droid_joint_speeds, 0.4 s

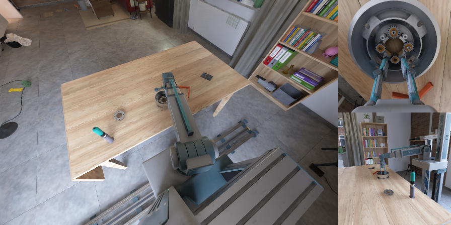R joints 18 82 54 42 0 -82 -94, 574 -171 55, 0 0 -100, 97 -24 0, 33. Torso joints 630. Base. Camera 14 136 844, 45 -26 -85, -50 -87 0

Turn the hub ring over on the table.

[-0.18, 0.15, -0.010, -0.009, 0.00, -0.15, 0.20, 0.57, 0.000, 0.000, 0.000, 0.000]
